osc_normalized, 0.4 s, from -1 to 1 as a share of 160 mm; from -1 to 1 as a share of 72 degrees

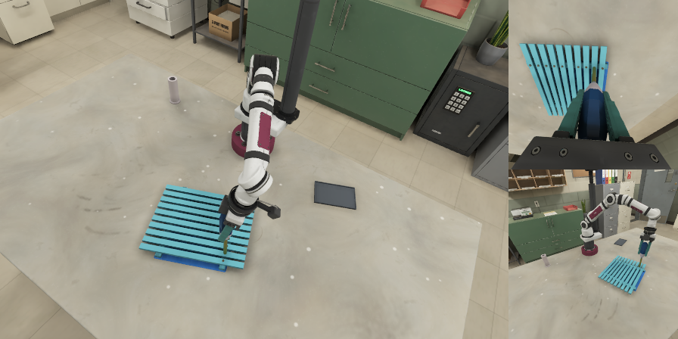R 455 192 154, 9 -24 -97, 94 34 0, 34. Camera 809 435 902, -59 -30 -75, -54 84 9

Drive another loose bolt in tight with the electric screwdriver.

[0.000, 0.000, 0.000, 0.000, 0.000, 0.000, 1.00]
